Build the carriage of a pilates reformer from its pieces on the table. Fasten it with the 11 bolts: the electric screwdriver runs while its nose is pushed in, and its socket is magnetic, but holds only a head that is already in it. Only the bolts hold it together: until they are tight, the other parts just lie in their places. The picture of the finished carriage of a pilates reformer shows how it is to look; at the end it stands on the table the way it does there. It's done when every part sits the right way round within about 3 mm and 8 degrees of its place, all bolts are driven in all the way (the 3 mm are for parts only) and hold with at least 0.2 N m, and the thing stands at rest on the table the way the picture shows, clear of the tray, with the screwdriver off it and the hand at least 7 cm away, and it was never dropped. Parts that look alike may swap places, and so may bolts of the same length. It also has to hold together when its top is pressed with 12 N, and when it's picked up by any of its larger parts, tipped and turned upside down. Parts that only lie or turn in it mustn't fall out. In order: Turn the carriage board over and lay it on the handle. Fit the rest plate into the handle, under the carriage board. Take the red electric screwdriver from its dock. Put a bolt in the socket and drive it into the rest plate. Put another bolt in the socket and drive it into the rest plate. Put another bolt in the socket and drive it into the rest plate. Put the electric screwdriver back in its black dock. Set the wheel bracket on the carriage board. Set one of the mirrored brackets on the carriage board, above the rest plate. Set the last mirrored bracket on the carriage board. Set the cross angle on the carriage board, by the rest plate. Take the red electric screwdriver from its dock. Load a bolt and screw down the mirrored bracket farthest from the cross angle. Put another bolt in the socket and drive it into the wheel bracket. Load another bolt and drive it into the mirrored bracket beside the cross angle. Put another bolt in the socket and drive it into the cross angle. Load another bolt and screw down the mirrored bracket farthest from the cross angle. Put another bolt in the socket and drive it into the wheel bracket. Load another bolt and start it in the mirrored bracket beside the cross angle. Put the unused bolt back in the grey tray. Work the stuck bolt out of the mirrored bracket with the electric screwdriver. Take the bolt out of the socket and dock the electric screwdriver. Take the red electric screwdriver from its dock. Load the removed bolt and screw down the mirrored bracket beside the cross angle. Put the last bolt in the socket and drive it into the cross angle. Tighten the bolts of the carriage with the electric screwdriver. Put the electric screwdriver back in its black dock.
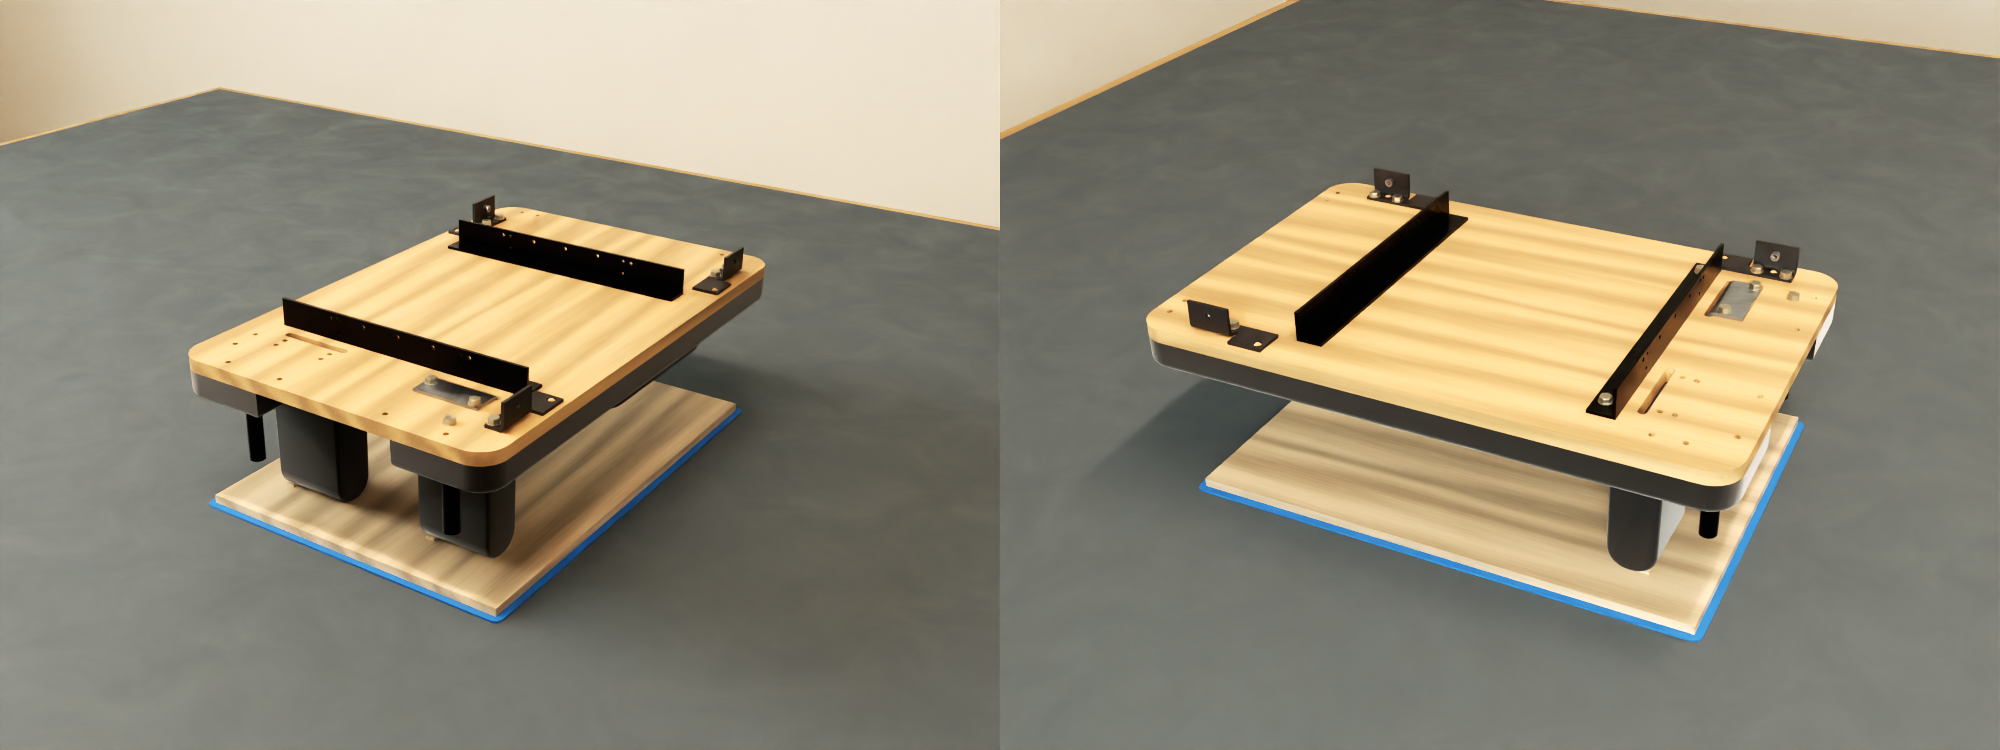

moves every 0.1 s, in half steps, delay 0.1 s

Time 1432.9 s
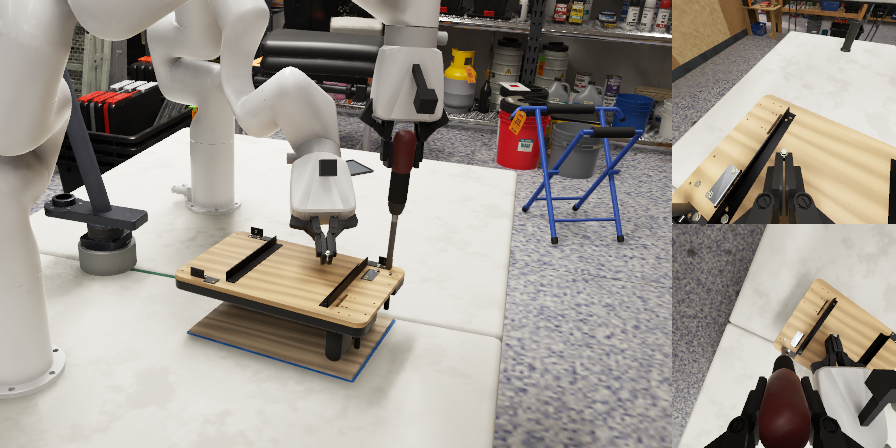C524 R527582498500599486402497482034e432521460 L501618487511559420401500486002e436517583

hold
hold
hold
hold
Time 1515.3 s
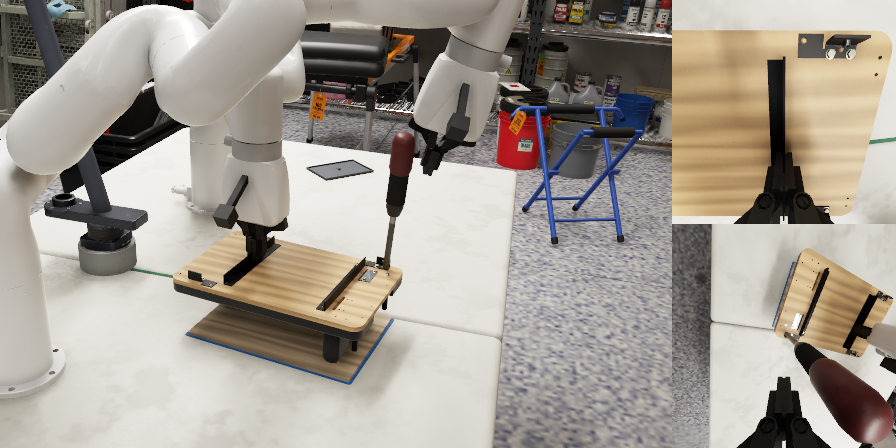C524 R538583497476597507403476505000e455543462 L473624501500600500408500538001e448515591

hold
hold
hold
hold
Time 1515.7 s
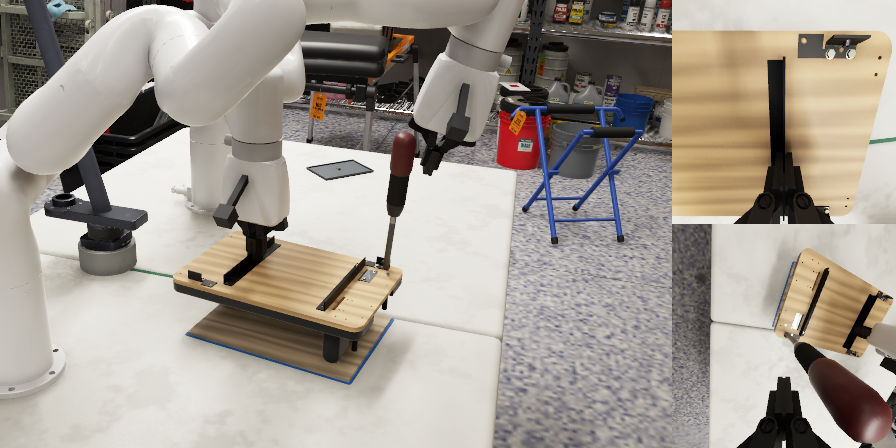C524 R538583497476597507403476505000e455543462 L473624501500600500408500538001e448515591

hold
hold
hold
hold
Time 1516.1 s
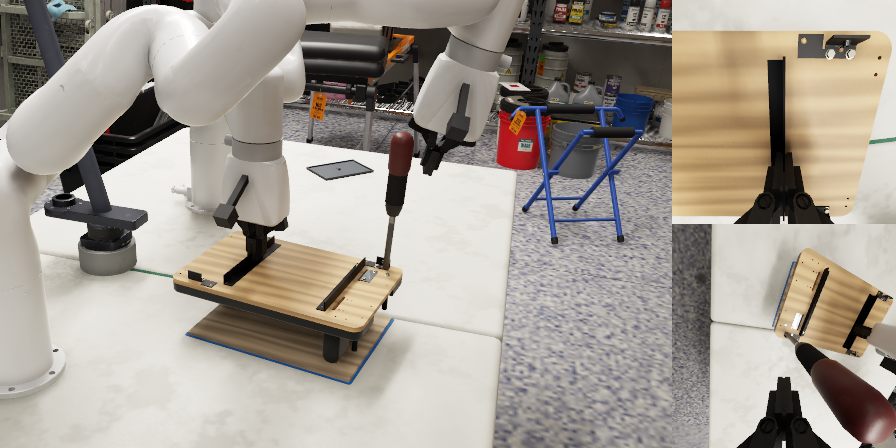C524 R538583497476597507403476505000e455543462 L473625501499600500408500538001e448515591

hold
hold
hold
hold
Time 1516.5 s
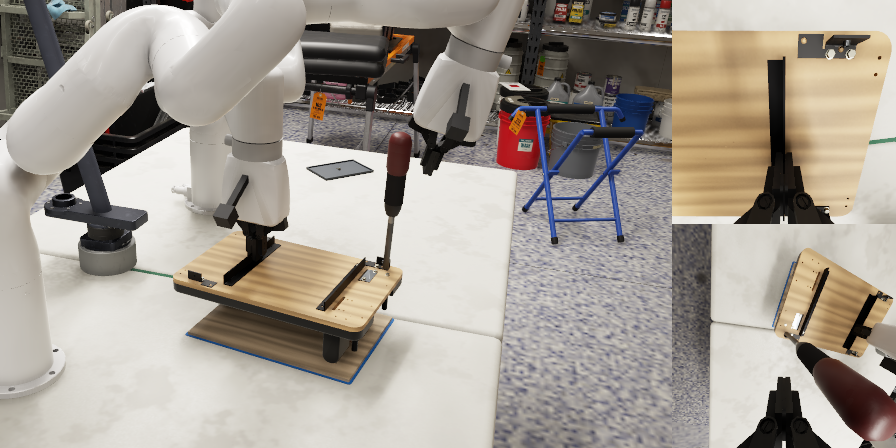C524 R538583497476597507403476505000e455543462 L473624501499600500408500538001e448515591

hold
R493496501500500496500 L502498501
R500500500500500500500 L500496500500500500500
hold
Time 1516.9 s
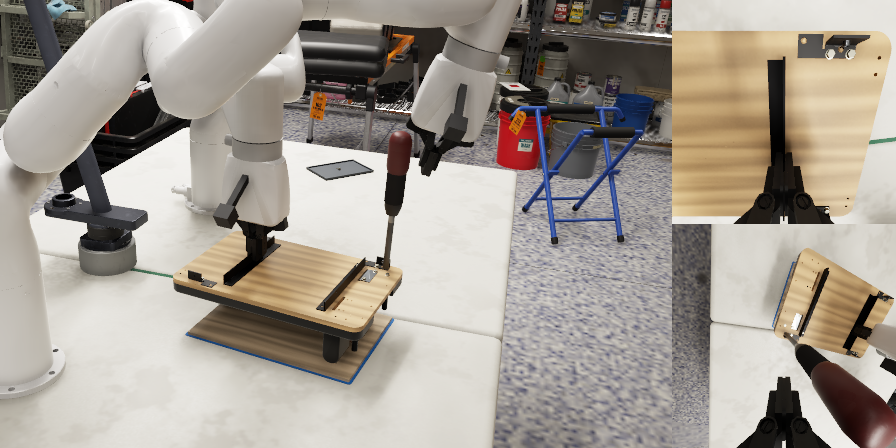C524 R538582497478597507403477505000e454541462 L473624501499600500408500538001e448515591

hold
hold
hold
hold
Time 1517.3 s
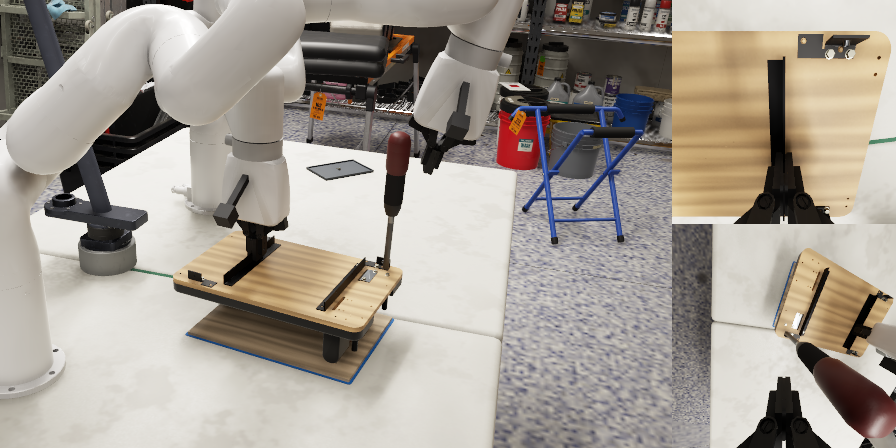C524 R538583497476597507403476505000e455543462 L473624501499600500408500538001e448515591

hold
hold
hold
hold
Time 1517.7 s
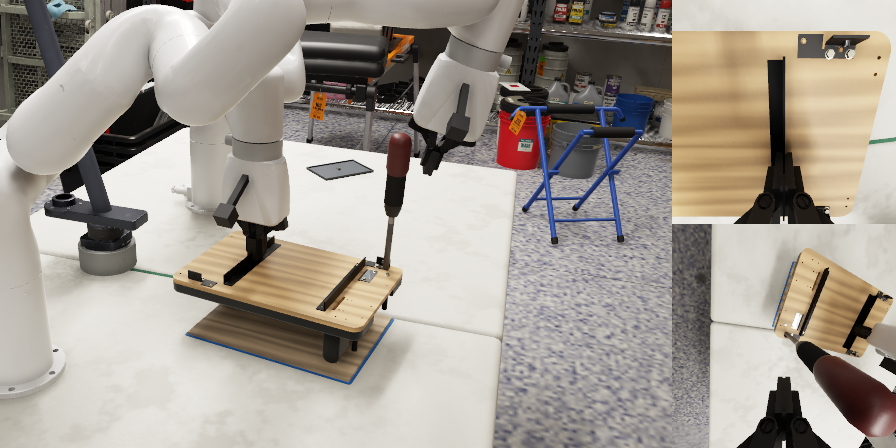C524 R538583497476597507403476505000e455543462 L473624501499600500408500538001e448515591

hold
hold
hold
hold
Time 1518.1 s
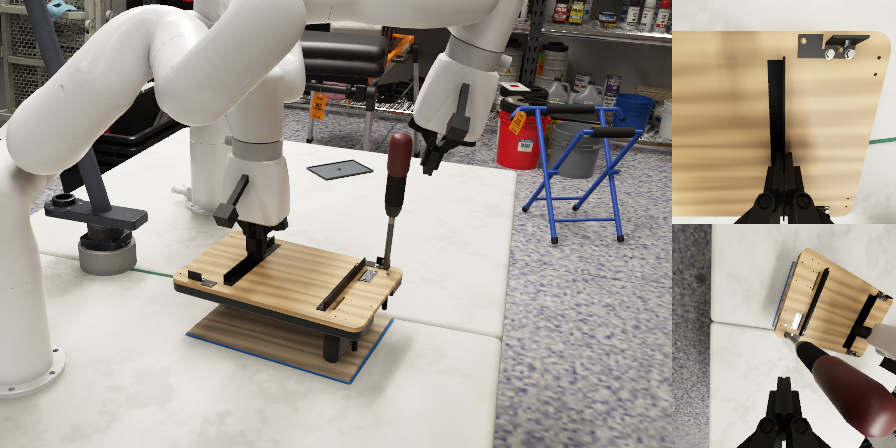C524 R538583497476597507403476505000e455543462 L473624501499600500408500538001e448515591

hold
hold
hold
hold
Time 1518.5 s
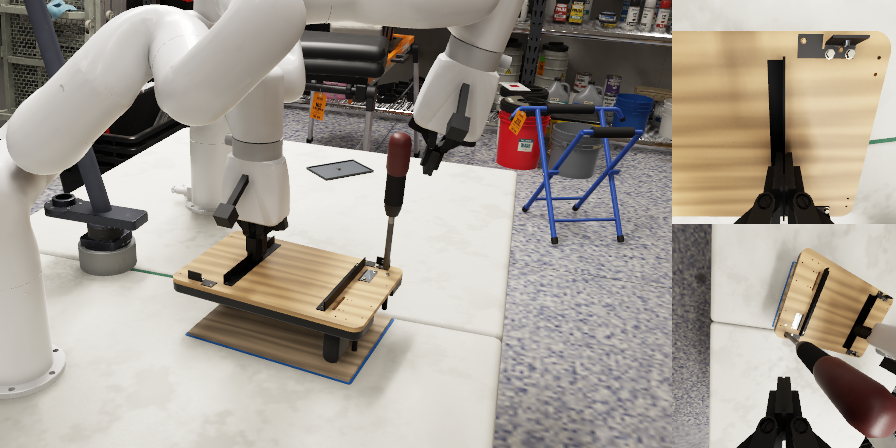C524 R538583497476597507403476505000e455543462 L473624501499600500408500538001e448515591

hold
hold
hold
hold
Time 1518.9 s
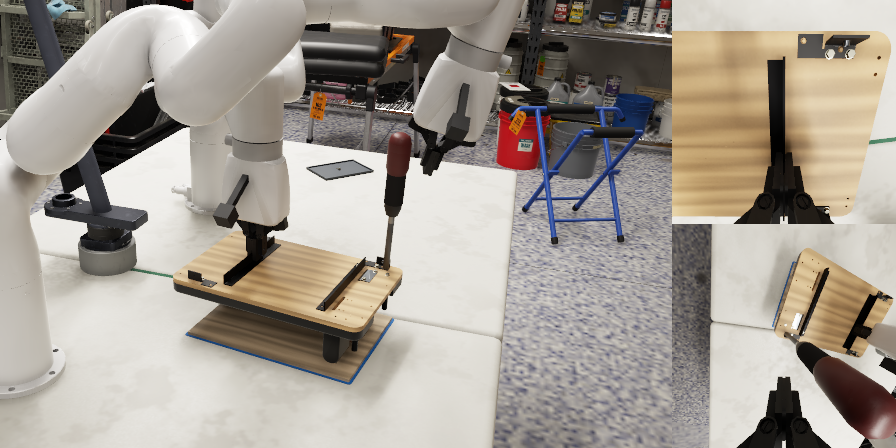C524 R538583497476597507403476505000e455543462 L473624501499600500408500538001e448515591

hold
hold
hold
hold
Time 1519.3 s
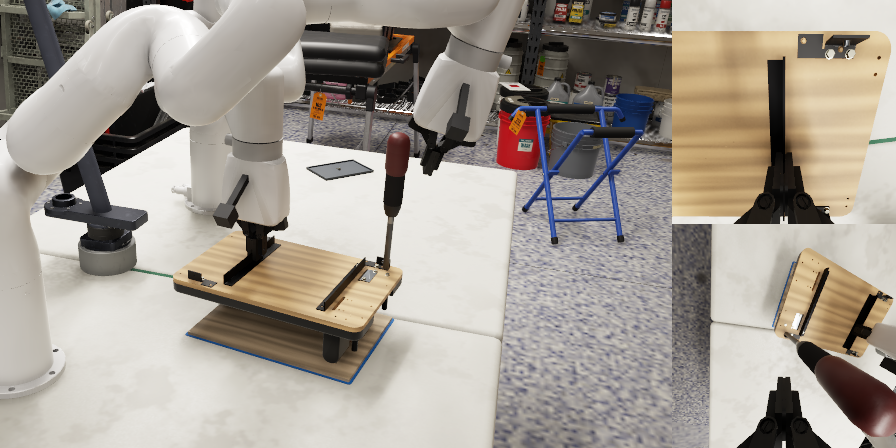C524 R538583497476597507403476505000e455543462 L473624501499600500408500538001e448515591

hold
hold
hold
hold
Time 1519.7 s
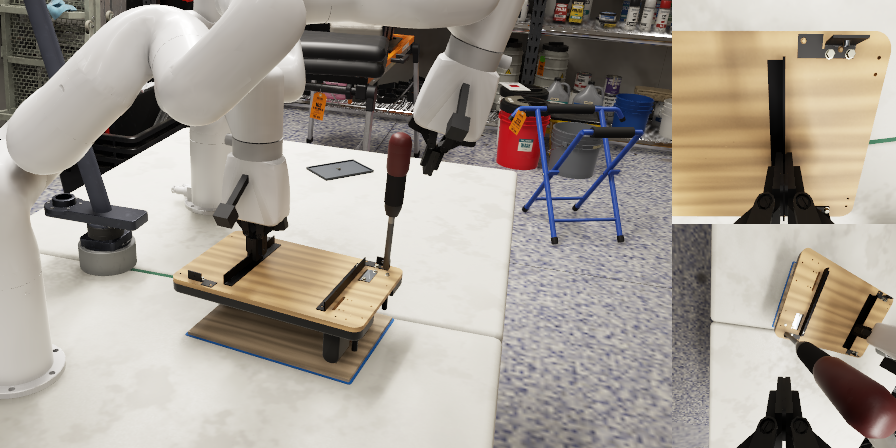C524 R538583497476597507403476505000e455543462 L473624501499600500408500538001e448515591

hold
hold
hold
hold
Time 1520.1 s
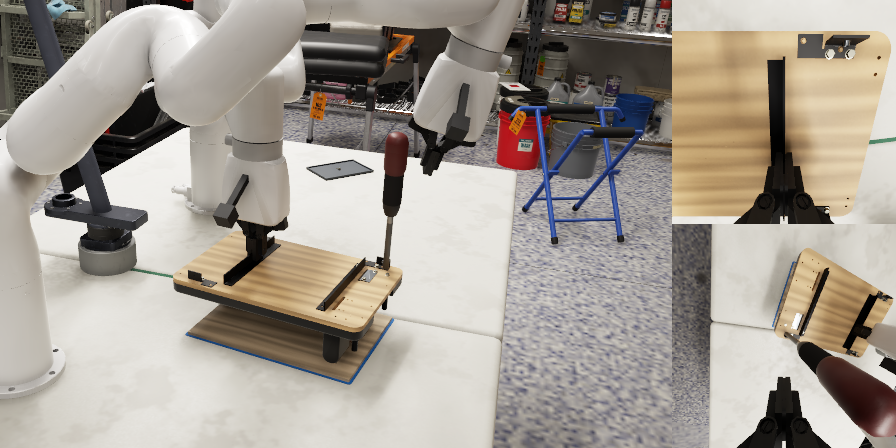C524 R538583497476597507403476505000e455543462 L473624501499600500408500538001e448515591

hold
hold
hold
hold
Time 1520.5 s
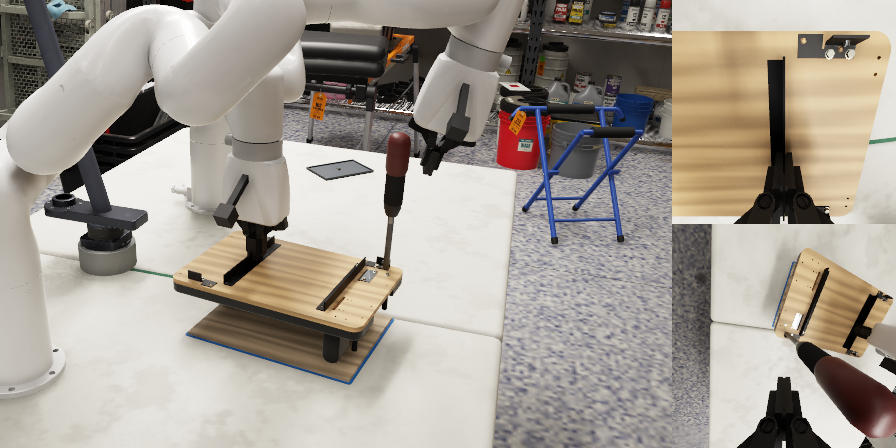C524 R538583497476597507403476505000e455543462 L473624501499600500408500538001e448515591

hold
hold
hold
hold
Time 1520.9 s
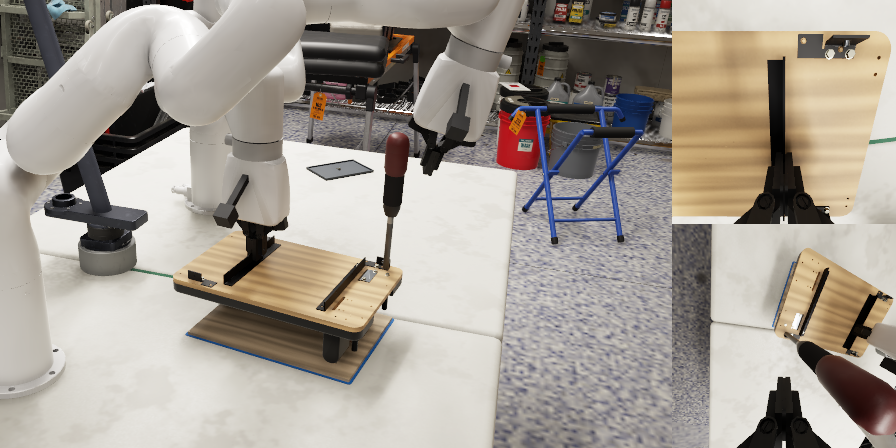C524 R538583497476597507403476505000e455543462 L473624501499600500408500538001e448515591

hold
hold
hold
hold
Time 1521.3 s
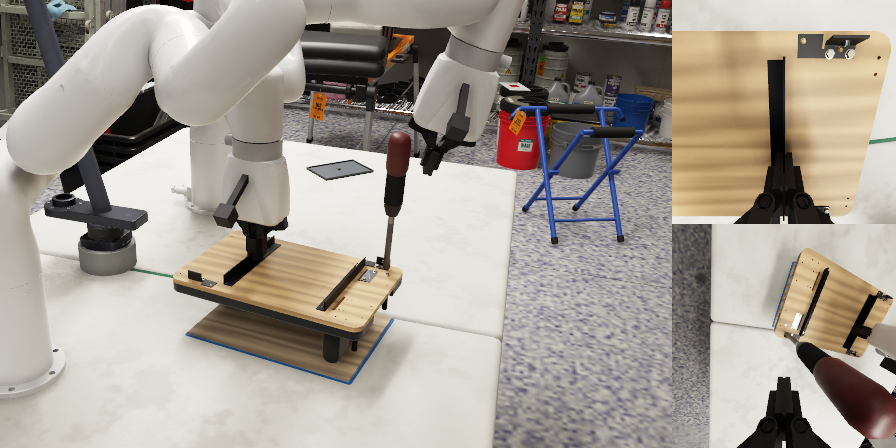C524 R538583497476597507403476505000e455543462 L473624501499600500408500538001e448515591

hold
hold
hold
hold
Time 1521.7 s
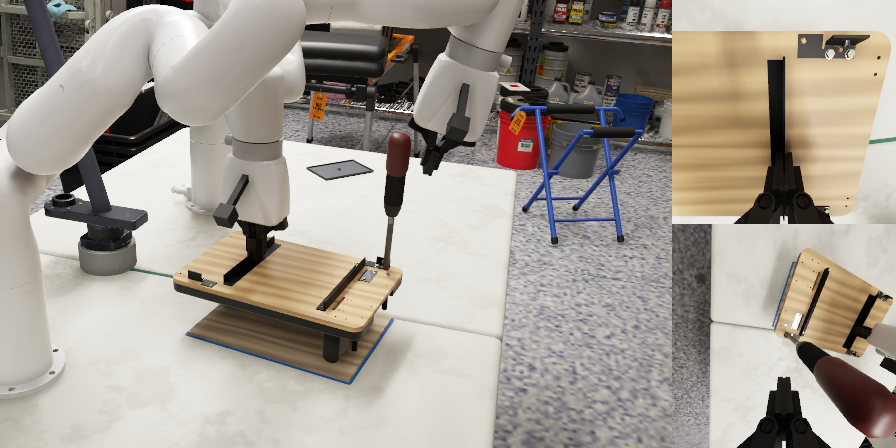C524 R538583497476597507403476505000e455543462 L473624501499600500408500538001e448515591

hold
hold
hold
hold
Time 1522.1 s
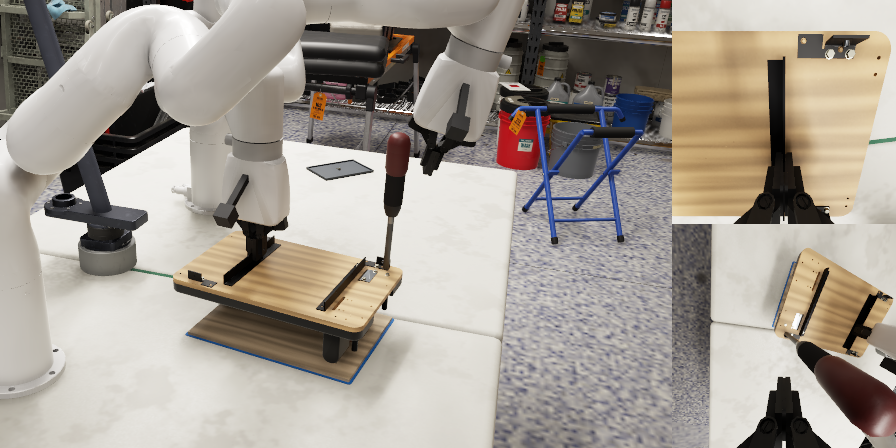C524 R538583497476597507403476505000e455543462 L473624501499600500408500538001e448515591

hold
hold
hold
hold
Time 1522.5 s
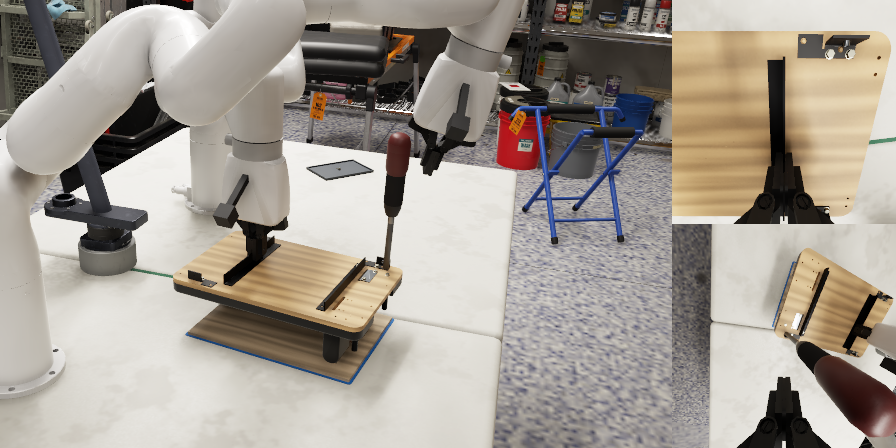C524 R538583497476597507403476505000e455543462 L473624501499600500408500538001e448515591

R500496500
R503492499499500497500
R504486500498500492500
R504482500497500489500
